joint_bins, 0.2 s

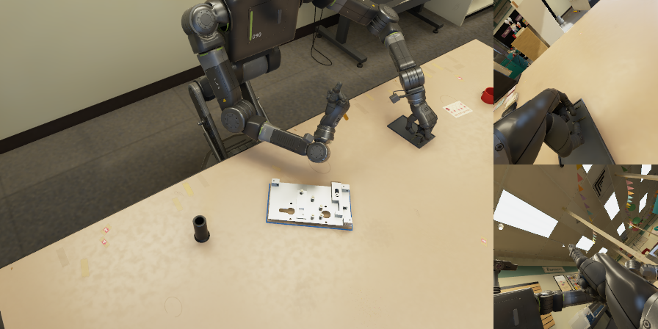R joints 37 -1 -32 61 149 -94 -15, 374 44 257, -87 29 40, 48 64 60, 0, tips 67 94 79, 22 36 73, 5 31 69, -11 27 64, -28 39 74. L joints 48 53 -57 86 42 -52 39, 565 348 10, 0 0 -100, -100 -6 0, 5, tips 17 -32 106, 18 -62 108, 6 -43 74, -10 -40 66, -21 -39 59. Torso joints 273. Base. Camera 1072 -720 1057, -54 35 -77, 54 84 0

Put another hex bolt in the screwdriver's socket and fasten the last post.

128 128 128 128 128 128 128 0 128 128 128 128 128 128 128 128 128 128 128 128 128 128 128 127 127 127 123 133 134 119 15 128 128 128 128 128 128 128 128 128 128 128 128 128 128 128 128 128 128 128
